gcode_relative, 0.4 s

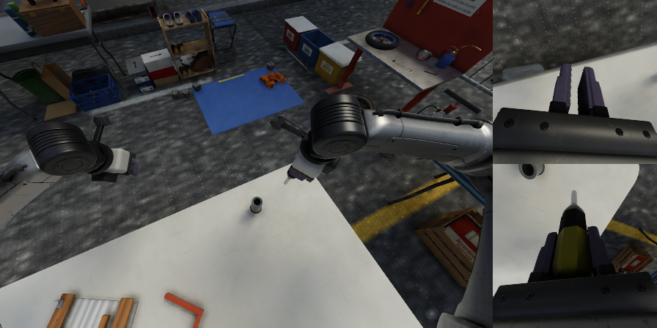R 411 -140 305, 9 0 -100, 83 -55 7, 32. L 432 330 261, 26 0 -97, 0 -100 -1, 13. Base. Head 0 62. Camera 224 0 678, 47 0 -88, 0 -100 0

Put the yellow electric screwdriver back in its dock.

T1 G91 G1 X-21.7 Y68.0 Z-14.1 A-0.4 B3.6 C20.7 S0.2
